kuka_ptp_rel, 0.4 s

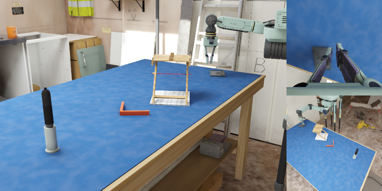R joints 79 95 -81 99 -84 98 -98, 672 -252 111, 0 1 -100, 88 47 0, 11. Torso joints 612. Base. Camera -122 1554 529, 56 -77 -32, -81 -58 -1

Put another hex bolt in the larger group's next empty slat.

PTP_REL {A1 3.37, A2 -2.75, A3 -2.90, A4 -8.45, A5 -3.76, A6 -1.81, A7 -28.88}
